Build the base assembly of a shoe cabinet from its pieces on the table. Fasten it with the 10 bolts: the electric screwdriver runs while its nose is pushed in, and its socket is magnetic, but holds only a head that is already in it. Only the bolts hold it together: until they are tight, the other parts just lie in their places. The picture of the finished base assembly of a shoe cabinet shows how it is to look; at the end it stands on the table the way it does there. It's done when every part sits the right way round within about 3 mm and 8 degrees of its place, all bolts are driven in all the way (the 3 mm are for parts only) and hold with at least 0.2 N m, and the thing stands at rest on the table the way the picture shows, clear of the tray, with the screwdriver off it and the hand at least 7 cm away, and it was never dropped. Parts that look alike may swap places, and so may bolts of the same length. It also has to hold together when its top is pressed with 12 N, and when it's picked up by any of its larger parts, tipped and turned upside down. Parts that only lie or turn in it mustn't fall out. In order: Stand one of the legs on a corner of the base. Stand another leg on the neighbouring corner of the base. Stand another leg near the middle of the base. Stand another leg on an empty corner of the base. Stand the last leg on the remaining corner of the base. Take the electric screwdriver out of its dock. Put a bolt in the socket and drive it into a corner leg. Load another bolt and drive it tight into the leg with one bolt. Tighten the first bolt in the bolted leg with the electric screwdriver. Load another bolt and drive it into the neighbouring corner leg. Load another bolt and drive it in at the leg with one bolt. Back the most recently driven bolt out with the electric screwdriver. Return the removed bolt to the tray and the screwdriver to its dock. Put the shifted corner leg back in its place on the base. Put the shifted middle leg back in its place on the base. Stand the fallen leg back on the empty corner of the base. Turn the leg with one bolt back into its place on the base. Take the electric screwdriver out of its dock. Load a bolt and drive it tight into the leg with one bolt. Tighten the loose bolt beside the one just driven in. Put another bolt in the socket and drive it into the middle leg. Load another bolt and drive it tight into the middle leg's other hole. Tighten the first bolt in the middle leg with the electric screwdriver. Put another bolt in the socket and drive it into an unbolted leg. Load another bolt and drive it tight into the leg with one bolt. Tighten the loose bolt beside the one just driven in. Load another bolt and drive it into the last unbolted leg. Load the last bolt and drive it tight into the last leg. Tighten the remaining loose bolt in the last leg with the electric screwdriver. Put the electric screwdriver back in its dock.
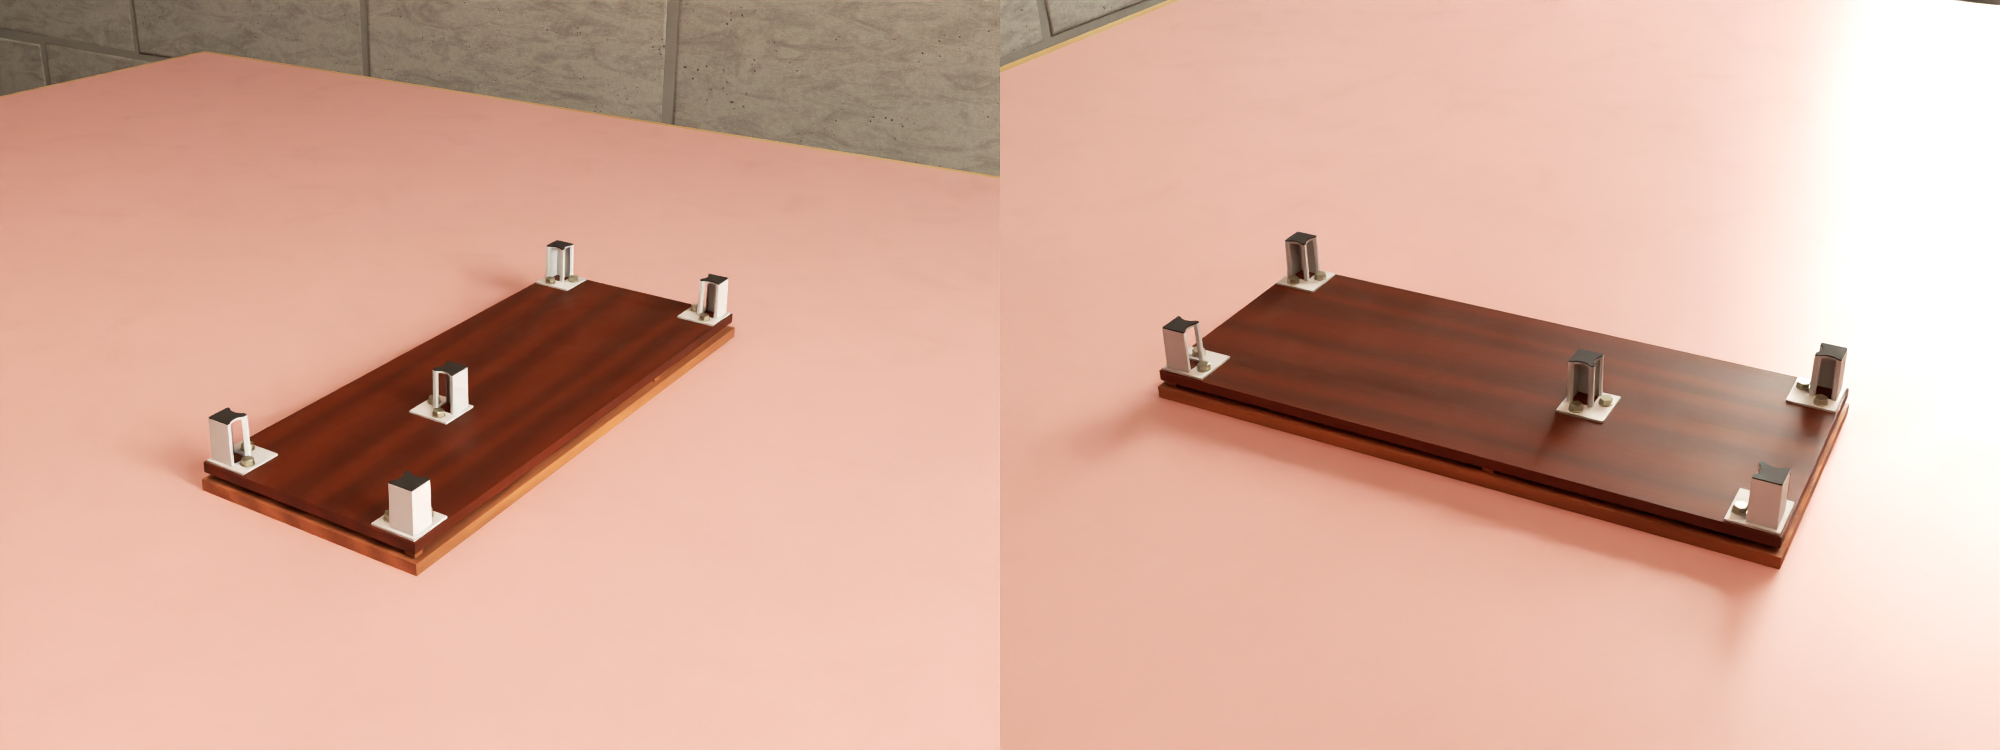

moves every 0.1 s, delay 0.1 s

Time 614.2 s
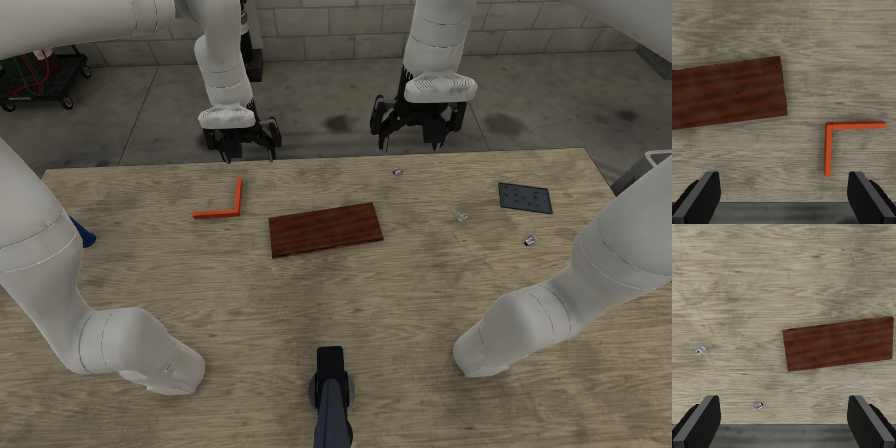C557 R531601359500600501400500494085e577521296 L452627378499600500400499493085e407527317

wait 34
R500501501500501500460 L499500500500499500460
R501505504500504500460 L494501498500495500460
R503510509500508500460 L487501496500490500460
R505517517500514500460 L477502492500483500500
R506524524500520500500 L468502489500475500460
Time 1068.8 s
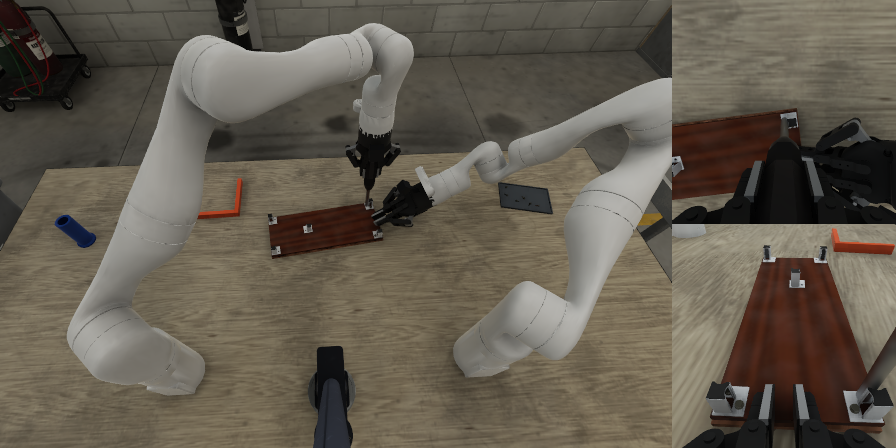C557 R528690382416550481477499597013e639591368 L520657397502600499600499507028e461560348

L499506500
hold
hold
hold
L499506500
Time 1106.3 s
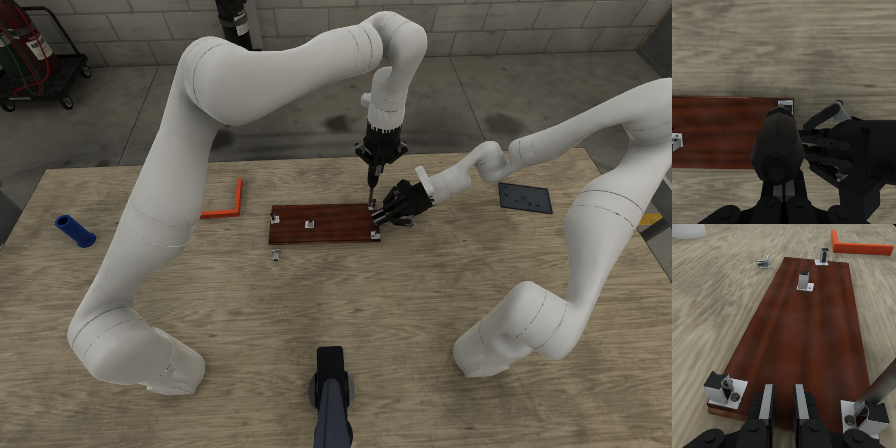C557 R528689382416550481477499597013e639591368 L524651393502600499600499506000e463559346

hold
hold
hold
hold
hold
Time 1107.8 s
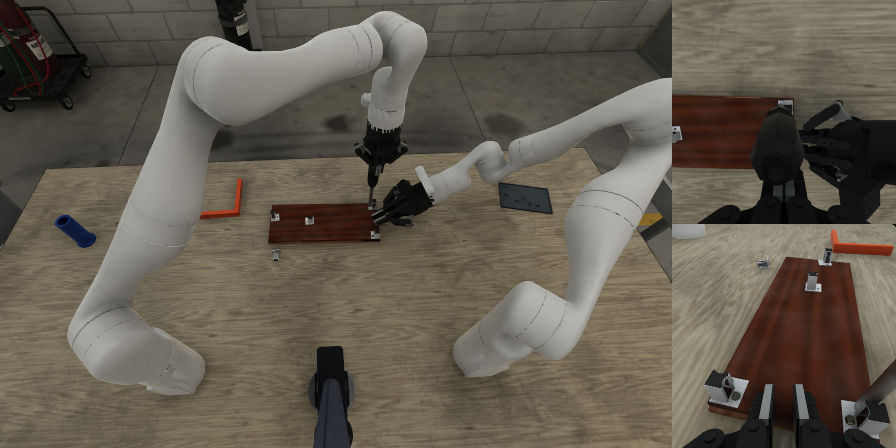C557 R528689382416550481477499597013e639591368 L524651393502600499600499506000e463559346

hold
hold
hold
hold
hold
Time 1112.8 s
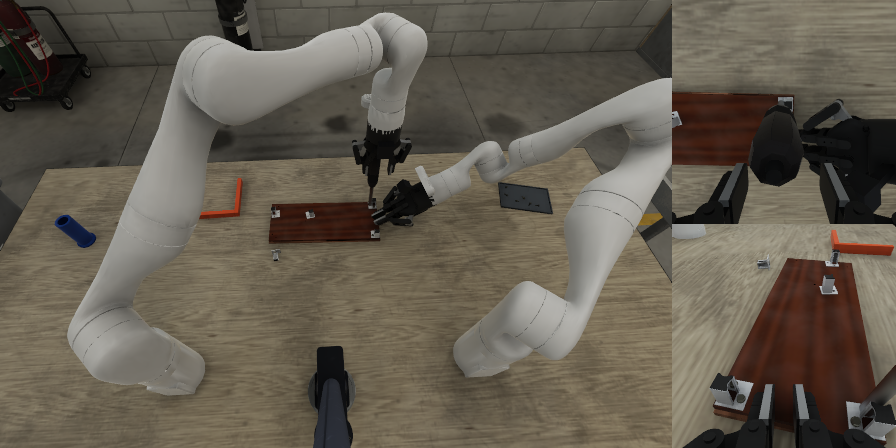C557 R528689382416550481477499597013e639591368 L524651392502600499600499506052e462558345

hold
hold
hold
hold
hold
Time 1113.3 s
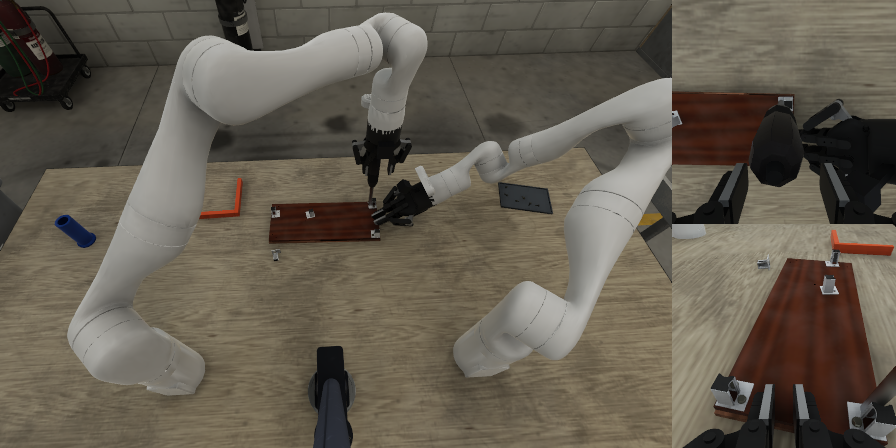C557 R528689382416550481477499597013e639591368 L524651392502600499600499506052e462558345

hold
hold
hold
hold
hold
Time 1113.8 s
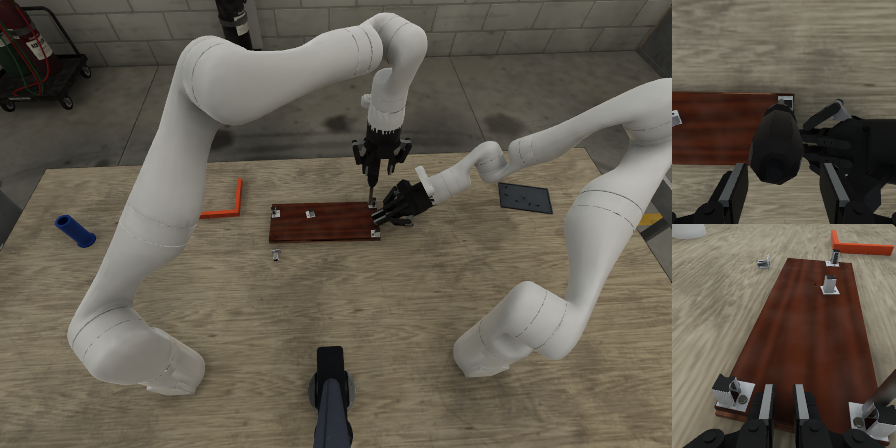C557 R528689382416550481477499597013e639591368 L524651392502600499600499506052e462558345

hold
hold
hold
hold
hold
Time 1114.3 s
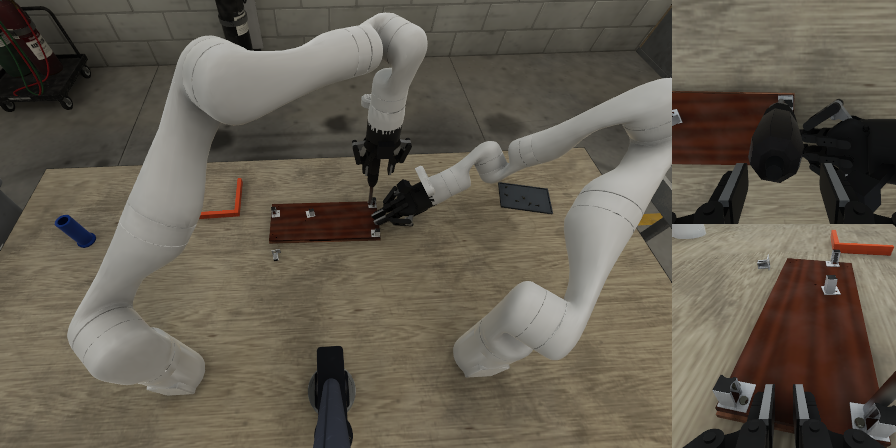C557 R528689382416550481477499597013e639591368 L524651392502600499600499506052e462558345

hold
hold
hold
hold
hold
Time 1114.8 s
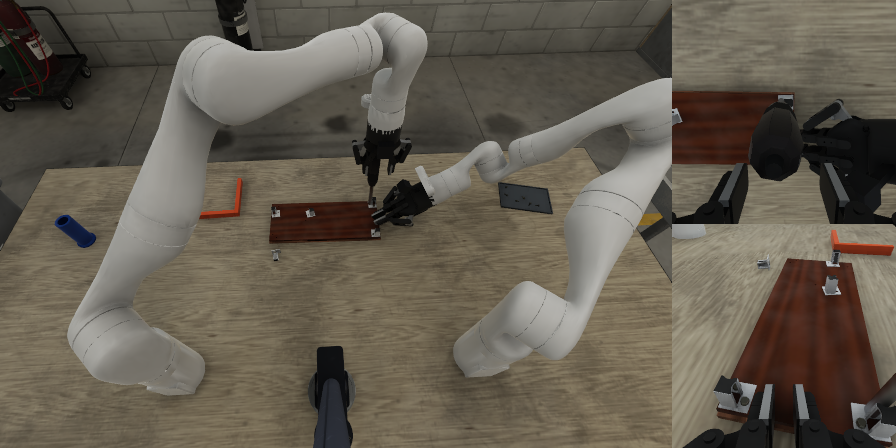C557 R528689382416550481477499597013e639591368 L524651392502600499600499506052e462558345

hold
hold
hold
L500500501500501500500
L499501502499502500500
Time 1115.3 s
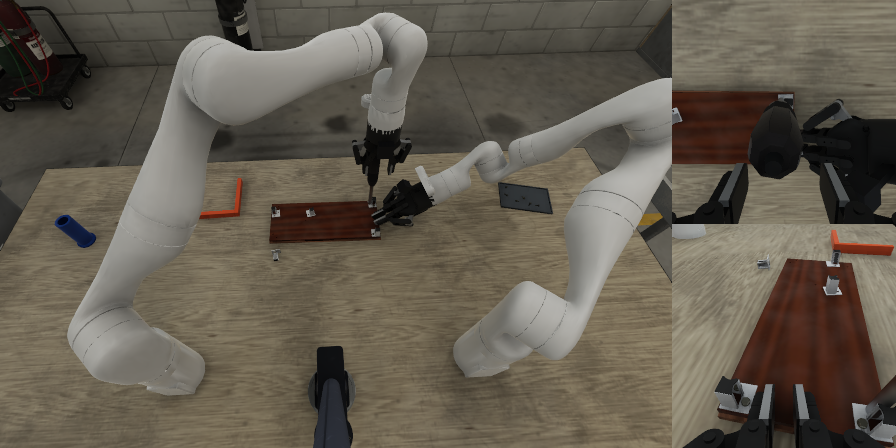C557 R528689382416550481477499597013e639591368 L525651392502600499600498506052e462558346

L498502504499504500500
L498504506498507500500
L499503508498509500500
L498505509498511500500
L499505508498511499500
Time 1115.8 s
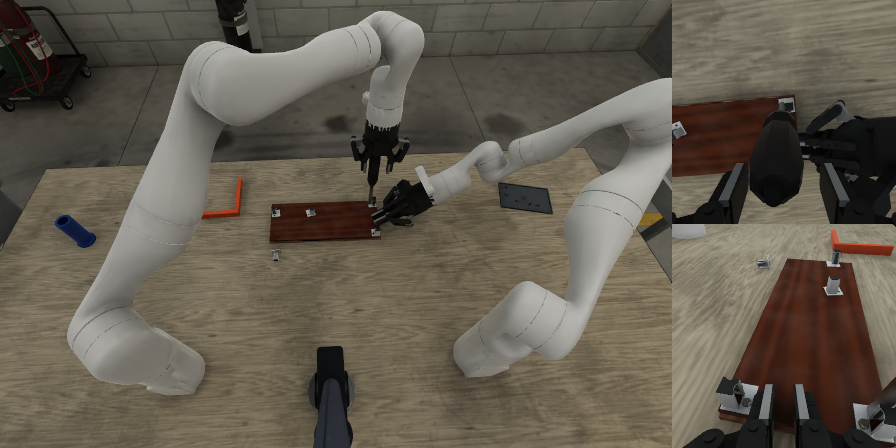C557 R528689382416550481477499597013e639591368 L524652395501600497600499494052e463562349

L499505507498510499500
L499503506498507500500
L499502505498505500500
hold
L499501501500501500500
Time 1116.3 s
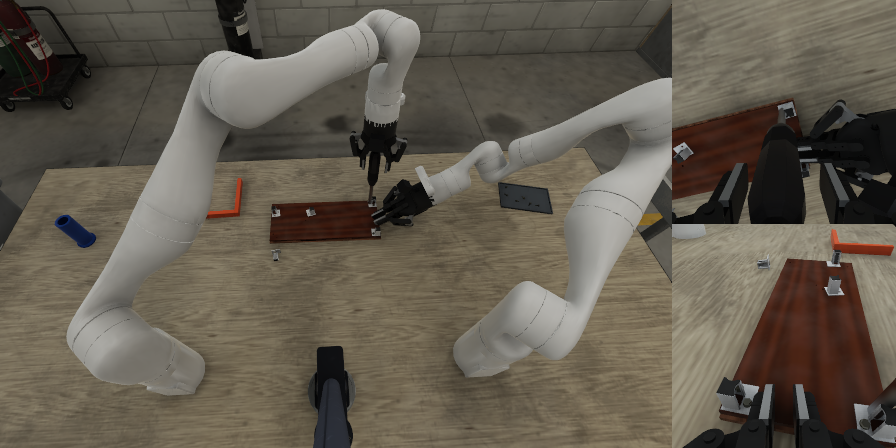C557 R528689382416550481477499597013e639591368 L523654399501600493598497480052e463567353

hold
L500499500
hold
hold
hold
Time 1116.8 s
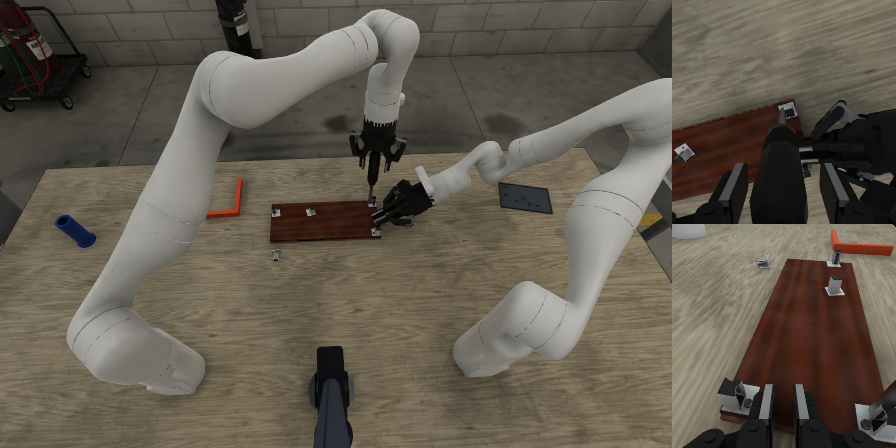C557 R528689382416550481477499597013e639591368 L523654399501600493598497479052e463567353

hold
hold
hold
hold
hold
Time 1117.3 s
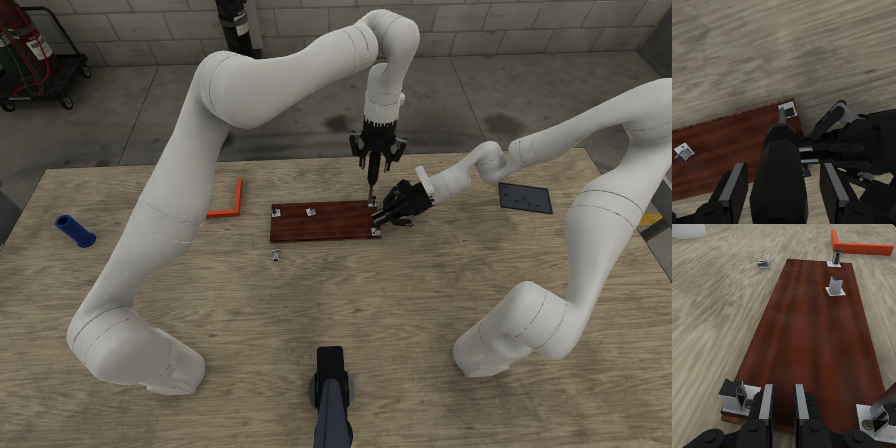C557 R528689382416550481477499597013e639591368 L523654399501600493598497479052e463567353

hold
hold
hold
hold
hold
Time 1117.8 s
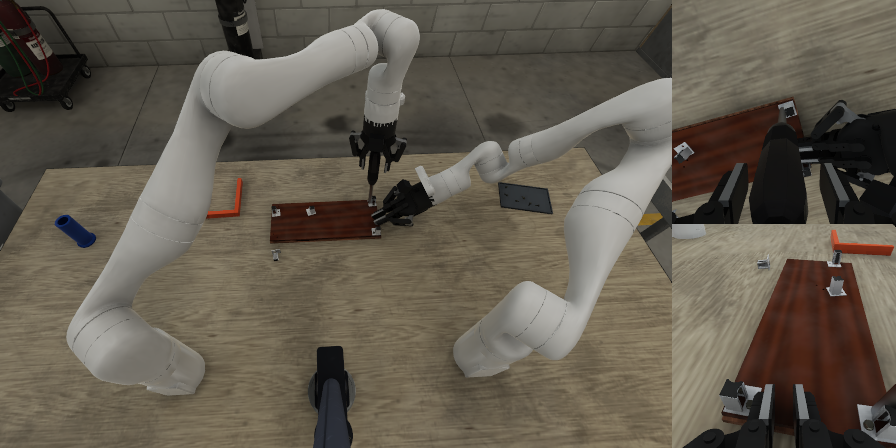C557 R528689382416550481477499597013e639591368 L523654399501600493598497479052e463567353

hold
hold
hold
hold
hold
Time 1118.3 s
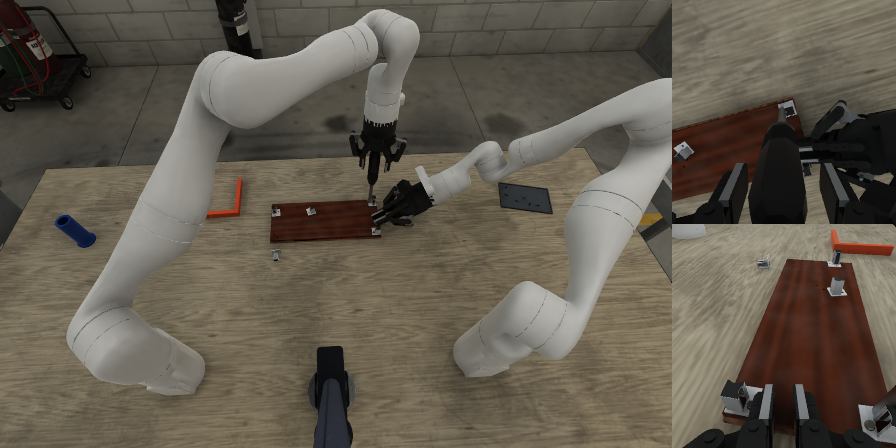C557 R528689382416550481477499597013e639591368 L523654399501600493598497479052e463567353

hold
hold
hold
hold
hold
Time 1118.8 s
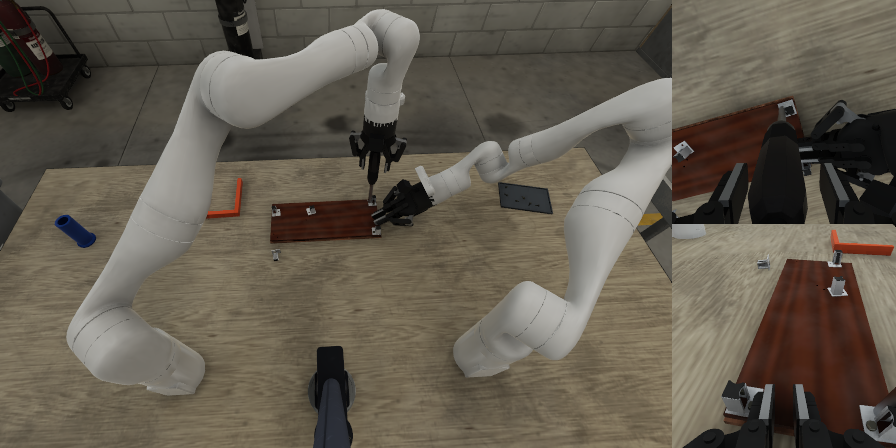C557 R528689382416550481477499597013e639591368 L523654399501600493598497479052e463567353

hold
hold
hold
hold
hold
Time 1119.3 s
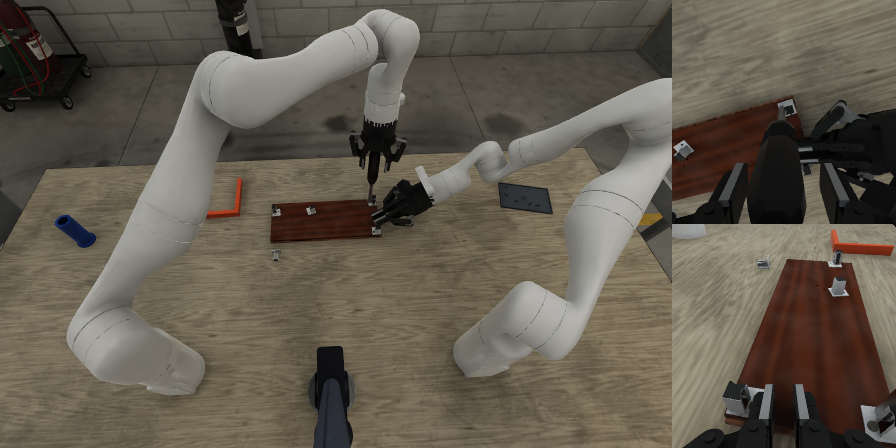C557 R528689382416550481477499597013e639591368 L523654399501600493598497479052e463567353

hold
hold
hold
hold
hold
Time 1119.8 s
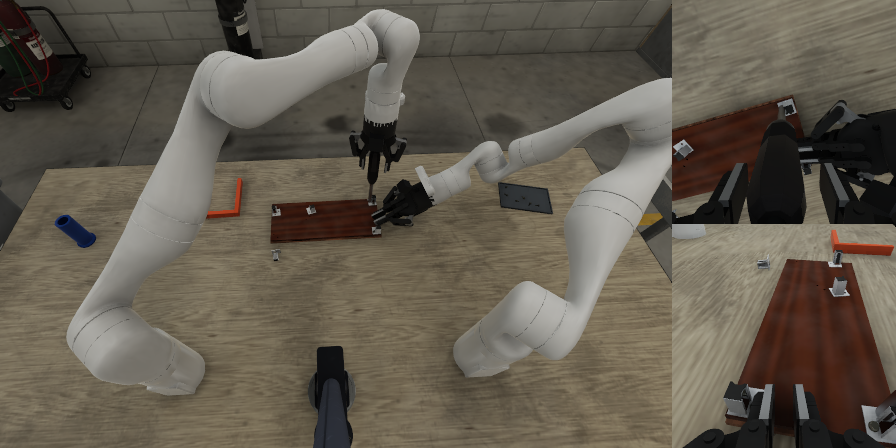C557 R528689382416550481477499597013e639591368 L523654399501600493598497479052e463567353

hold
L500500500500500500488
L500501500500499500500
L500502501499498500500
L500503502498496500500
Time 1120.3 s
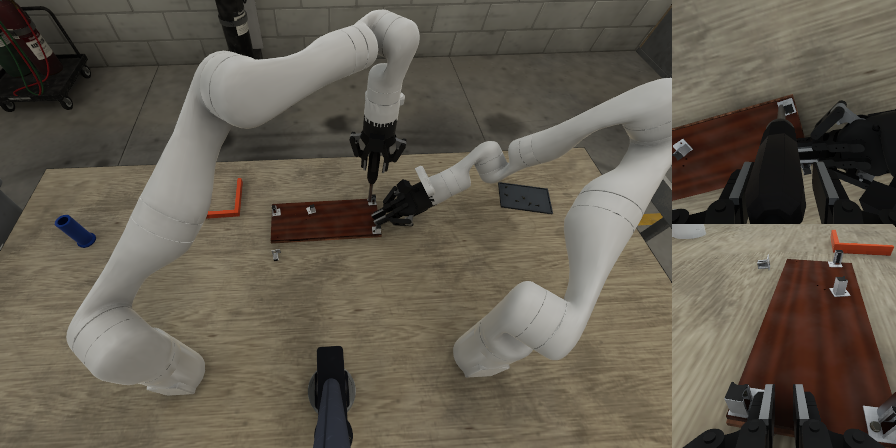C557 R528689382416550481477499597013e639591368 L523654399501600493598497480039e463567353

L500504502498495500500
L500504502498494500500
L500504502497494501500
L499503503498496501500
L500502501499498500500
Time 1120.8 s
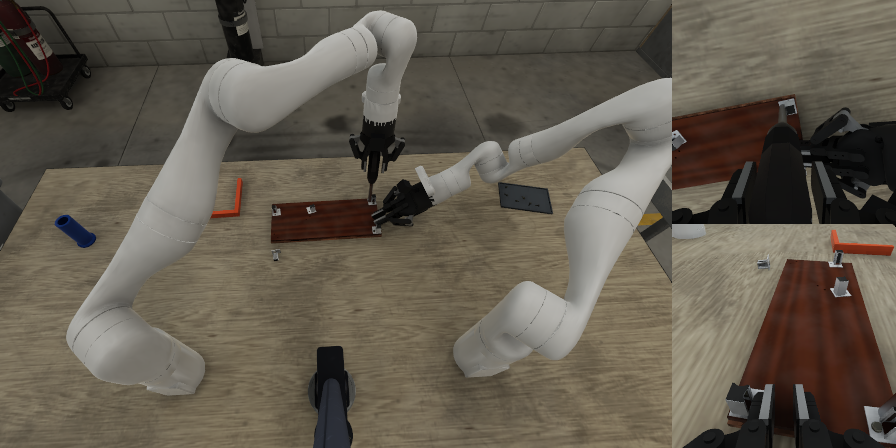C557 R528689382416550481477499597013e639591368 L523656400501599489599498490040e464571356

L501501500499499500500
L500501500
hold
hold
L500500500500500500460
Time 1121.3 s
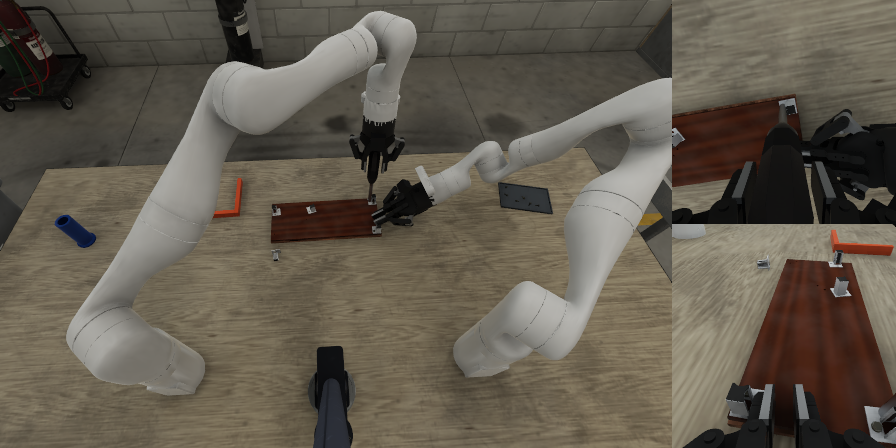C557 R528689382416550481477499597013e639591368 L523657400501599488600498491040e465573357

hold
hold
hold
hold
hold
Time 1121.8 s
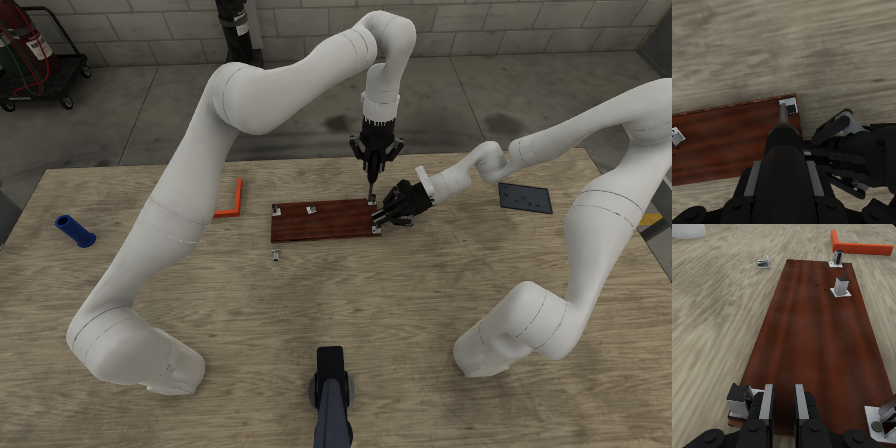C557 R528689382416550481477499597013e639591368 L523657400501599487600498491028e465573357

hold
hold
hold
hold
hold
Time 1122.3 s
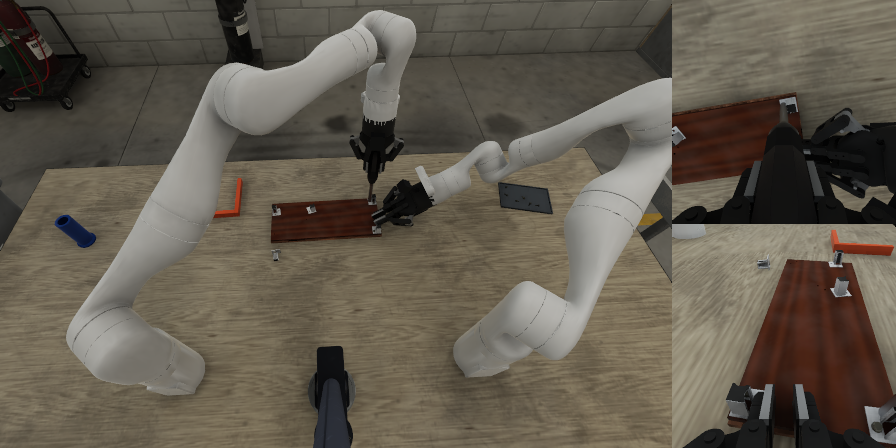C557 R528689382416550481477499597013e639591368 L523657400501599486600498491028e465573357

L501500500
hold
hold
hold
hold
